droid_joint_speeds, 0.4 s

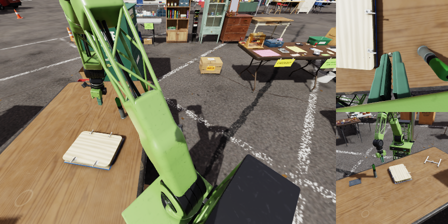R joints 2 29 117 22 31 -74, 756 21 235, 10 19 -98, 80 -60 -3, 6. Torso joints 626. Base. Camera -1 138 790, 51 -49 -71, -70 -72 0

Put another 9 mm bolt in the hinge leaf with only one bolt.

[0.01, 0.00, 0.00, 0.02, 0.00, -0.02, 1.00, 0.000, -0.162, 0.147, 0.495]
